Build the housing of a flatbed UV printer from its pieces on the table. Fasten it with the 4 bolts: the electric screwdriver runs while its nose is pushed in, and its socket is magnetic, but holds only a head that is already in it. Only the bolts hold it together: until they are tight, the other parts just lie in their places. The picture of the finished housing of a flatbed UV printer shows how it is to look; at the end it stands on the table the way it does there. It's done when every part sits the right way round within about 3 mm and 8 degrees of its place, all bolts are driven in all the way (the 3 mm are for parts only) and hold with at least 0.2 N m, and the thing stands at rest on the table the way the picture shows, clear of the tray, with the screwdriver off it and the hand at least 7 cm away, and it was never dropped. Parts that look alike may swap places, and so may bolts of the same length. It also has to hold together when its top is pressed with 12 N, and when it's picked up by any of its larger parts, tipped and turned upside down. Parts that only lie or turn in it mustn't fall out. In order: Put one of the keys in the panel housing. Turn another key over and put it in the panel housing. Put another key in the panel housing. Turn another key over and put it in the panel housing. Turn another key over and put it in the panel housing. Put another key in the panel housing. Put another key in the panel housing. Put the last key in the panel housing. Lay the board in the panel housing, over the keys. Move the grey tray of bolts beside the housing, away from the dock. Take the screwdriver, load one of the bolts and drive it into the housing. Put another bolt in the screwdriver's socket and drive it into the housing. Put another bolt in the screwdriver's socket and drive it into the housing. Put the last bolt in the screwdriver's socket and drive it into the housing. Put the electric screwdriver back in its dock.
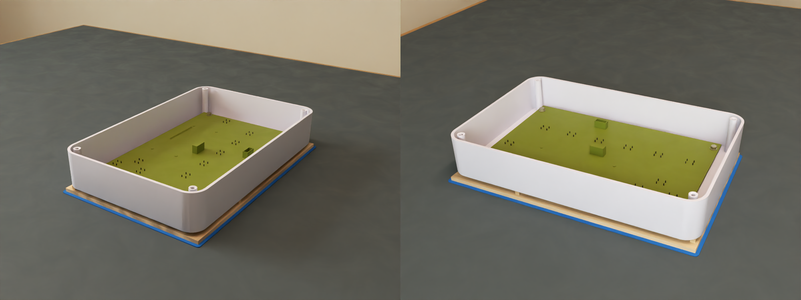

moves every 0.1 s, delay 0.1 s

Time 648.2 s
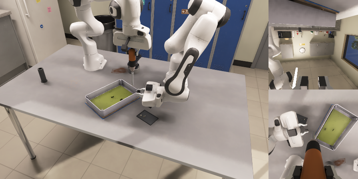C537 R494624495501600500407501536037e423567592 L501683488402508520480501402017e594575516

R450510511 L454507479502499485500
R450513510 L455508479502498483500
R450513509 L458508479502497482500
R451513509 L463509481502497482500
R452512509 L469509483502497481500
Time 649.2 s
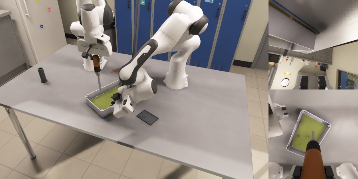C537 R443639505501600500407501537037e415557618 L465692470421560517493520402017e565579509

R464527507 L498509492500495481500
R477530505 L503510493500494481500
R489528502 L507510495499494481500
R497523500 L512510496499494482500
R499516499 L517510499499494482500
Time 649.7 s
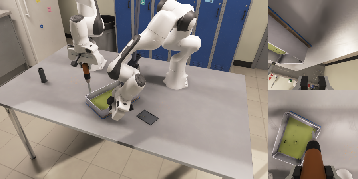C537 R428654508501600500407501537037e413557618 L465697466444582512509521403017e552577515

L522511500498494482500
L524510503498494483500e484493521
R501498500 L529510504498494484500e480494525
L531510505498495485500e474495532
L537509507498495485500e470496538
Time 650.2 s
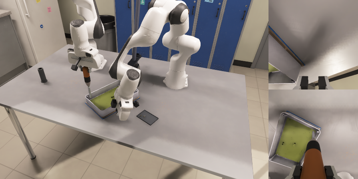C537 R427658508500600500407500537037e413557616 L476703466470595507525515404017e543574525

L543509510498495485500e470498542
L549507512497495486500e477498539
R500499500 L552506513497495487500e486498532
L552507514498496489500e491498524
L549509514499498492500e491500519
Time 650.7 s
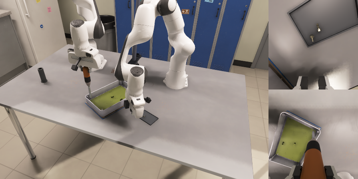C537 R427658508500600500407500537037e413557616 L499707471493600501536504407017e531573544

L540509512499499495500e491503514
L528509508
L516507505
Le497502501
hold
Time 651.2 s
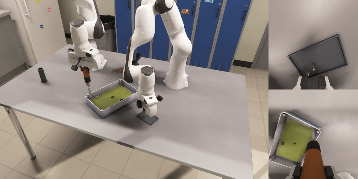C537 R427658508500600500407500537037e413557616 L516711476500600500538500408017e529573548

hold
hold
hold
hold
hold
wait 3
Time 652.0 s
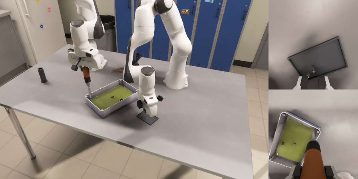C537 R427658508500600500407500537037e413557616 L517711477500600500538500408017e528573549

hold
hold
hold
hold
hold
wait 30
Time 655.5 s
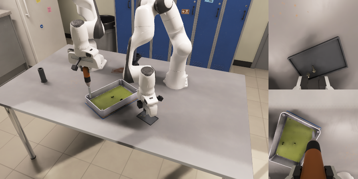C537 R427658508500600500407500537037e413557616 L517711477500600500538500408017e528573549

hold
hold
hold
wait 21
L500500500500500500497
L500502500500497500507
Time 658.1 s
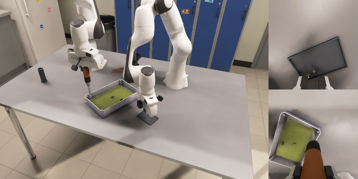C537 R427658508500600500407500537037e413557616 L517711477500600500538500408017e528573549

L500506501500491500505
L500508501500487500500
L499509500500486500505
L498509500500486500500
L498510500500487500500e486512503
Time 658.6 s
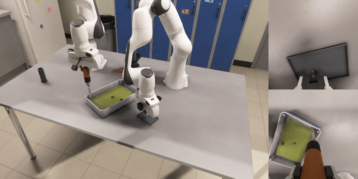C537 R427658508500600500407500537037e413557616 L516715477500600500555500417014e525576549

L499510500500491500500e485513505
L500510500500496500500
L501508500
hold
L500502500
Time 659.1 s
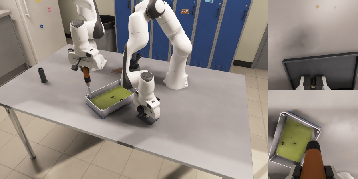C537 R427658508500600500407500537037e413557616 L516720477501600500564500424009e519581549

hold
L500501500
L500501500500500500491
hold
hold
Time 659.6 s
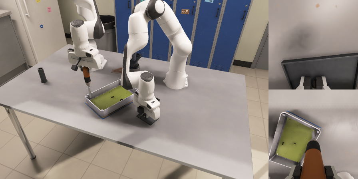C537 R427658508500600500407500537037e413557616 L516720477500600500564500423009e519582549

hold
hold
hold
hold
hold
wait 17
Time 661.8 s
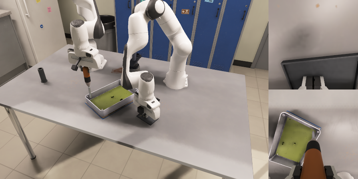C537 R427658508500600500407500537037e413557616 L516720477500600500564500423003e519582549

hold
hold
hold
hold
hold
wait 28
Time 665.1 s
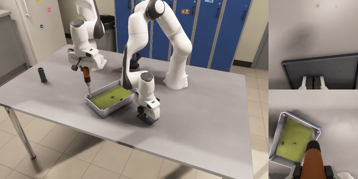C537 R427658508500600500407500537037e413557616 L516720477500600500564500423003e519582549

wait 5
R500500500
R500503501
R501506502
R501506501
R500505500
R500504500
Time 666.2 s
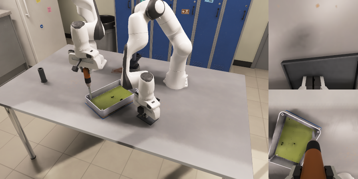C537 R428661508500600500407500537037e413558615 L516720477500600500564500423003e519582549

R500503501
R500502500
R500502500
R501502500
R501501500
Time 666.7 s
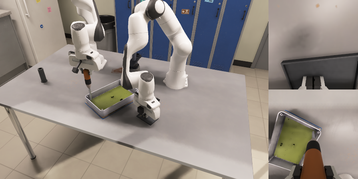C537 R428663508500600500407500537037e412558614 L516720477500600500564500423003e519582549

R500501500
R500501500
hold
R500500501
hold
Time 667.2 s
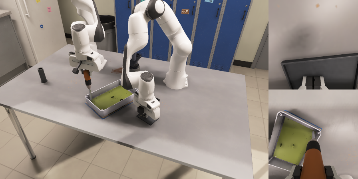C537 R428664508500600500407500537037e412558613 L516720477500600500564500423003e519582549

R500499500
hold
hold
hold
hold
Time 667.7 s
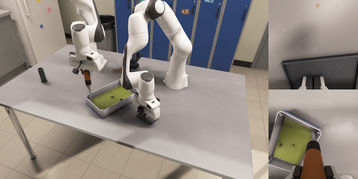C537 R428664508500600500407500537037e412558613 L516720477500600500564500423003e519582549

hold
hold
hold
hold
hold
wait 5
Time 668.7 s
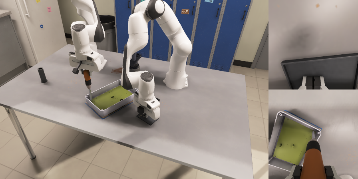C537 R428664509500600500407500537037e412558613 L516720477500600500564500423003e519582549

hold
hold
hold
hold
hold
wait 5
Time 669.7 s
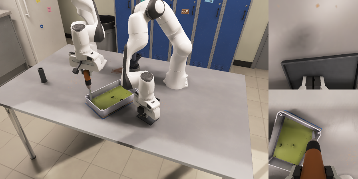C537 R428664509500600500407500537037e412558613 L516720477500600500564500423003e519582549

hold
hold
hold
hold
hold
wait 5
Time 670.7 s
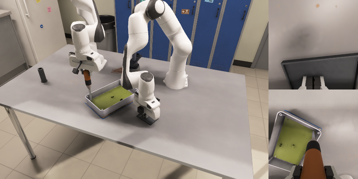C537 R428664509500600500407500537037e412558613 L516720477500600500564500423003e519582549

hold
hold
hold
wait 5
R500501500
R500504500
